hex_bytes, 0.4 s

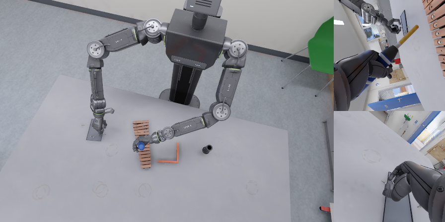R -349 1095 338, 13 99 -7, -35 -2 -94, 3, tips 15 28 91, 15 51 92, 5 37 62, -8 34 56, -18 33 50. L -116 977 187, -51 45 -74, 86 18 -48, 0, tips 14 -48 101, 18 -59 104, 4 -34 103, -10 -49 102, -23 -47 90. Base. Camera 1137, 5 92 40, 100 -5 0

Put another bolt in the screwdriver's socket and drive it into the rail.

7E08A285684C6E8708F76800800800800800800800800800800800800800800800800800800800800800FFF800800800800800800800800800800800800800800800800800800
